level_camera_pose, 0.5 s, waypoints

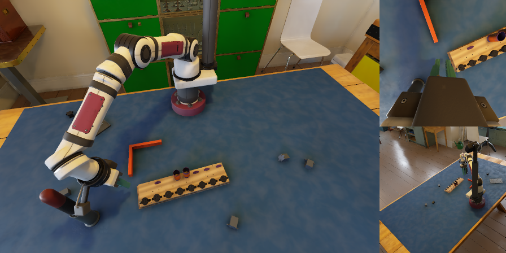R -228 543 218, 9 98 20, 97 -4 -23, 14. Camera 614, -2 77 64, 100 3 0
R443636305509598520597496477014

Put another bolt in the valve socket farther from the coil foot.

R424635327502598519594492533011
